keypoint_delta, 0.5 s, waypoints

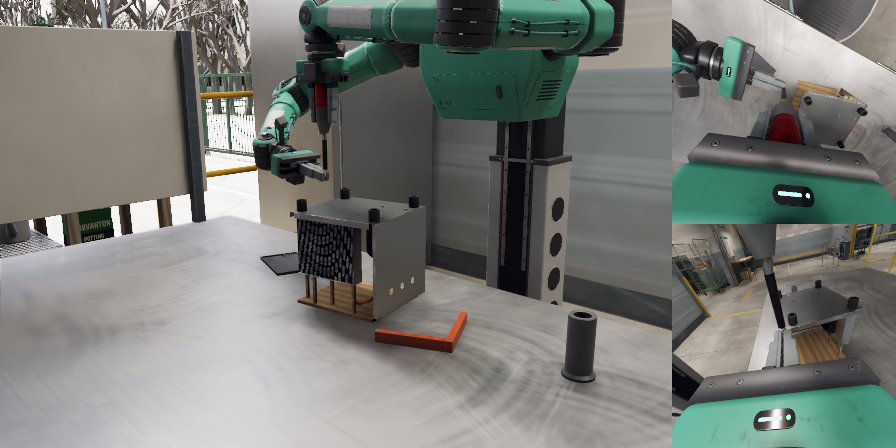R -36 213 1339, 66 18 -73, -75 0 -67, 2. L -29 84 1332, 0 100 0, 81 0 -58, 34. Camera 438, -1 24 97, 100 3 0

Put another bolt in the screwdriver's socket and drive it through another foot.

R500499500497500497504500503 L501500497478500495519499507
